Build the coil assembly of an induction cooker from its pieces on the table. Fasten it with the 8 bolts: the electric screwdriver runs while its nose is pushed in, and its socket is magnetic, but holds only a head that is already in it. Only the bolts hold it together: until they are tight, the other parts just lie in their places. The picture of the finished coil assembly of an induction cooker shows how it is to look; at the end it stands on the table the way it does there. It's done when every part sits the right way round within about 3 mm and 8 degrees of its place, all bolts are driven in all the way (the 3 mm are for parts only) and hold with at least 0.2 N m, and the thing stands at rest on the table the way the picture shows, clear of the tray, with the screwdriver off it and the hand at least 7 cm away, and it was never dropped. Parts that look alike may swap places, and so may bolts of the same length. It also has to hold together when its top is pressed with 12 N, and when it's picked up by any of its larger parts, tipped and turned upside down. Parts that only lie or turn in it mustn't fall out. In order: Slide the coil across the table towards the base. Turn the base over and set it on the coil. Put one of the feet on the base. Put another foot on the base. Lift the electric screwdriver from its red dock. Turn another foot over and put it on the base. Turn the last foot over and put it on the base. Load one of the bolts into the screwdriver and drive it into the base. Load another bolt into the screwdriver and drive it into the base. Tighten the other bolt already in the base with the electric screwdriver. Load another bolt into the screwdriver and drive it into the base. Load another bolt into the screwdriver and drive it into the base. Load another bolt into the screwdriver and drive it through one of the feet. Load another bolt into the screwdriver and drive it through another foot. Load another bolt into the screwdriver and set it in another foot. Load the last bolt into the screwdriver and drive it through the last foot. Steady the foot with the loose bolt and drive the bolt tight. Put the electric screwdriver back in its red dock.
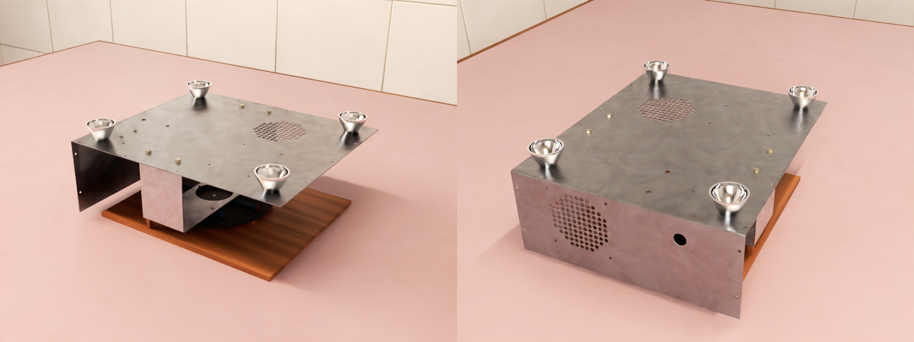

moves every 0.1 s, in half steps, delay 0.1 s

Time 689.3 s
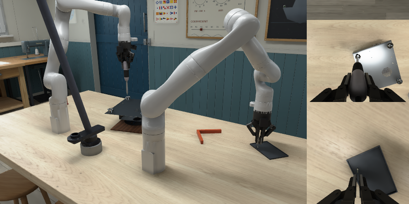C518 R621640518500600500598500482006e576508479 L457570637500600500580500439031e384478609

hold
hold
hold
hold
hold
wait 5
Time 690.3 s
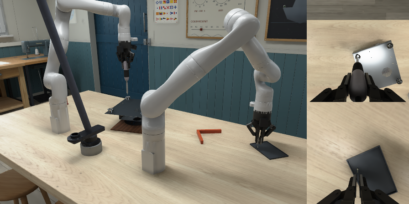C518 R621640518500600500598500482006e576508479 L457571637500600500580500439031e384478609

hold
hold
hold
hold
hold
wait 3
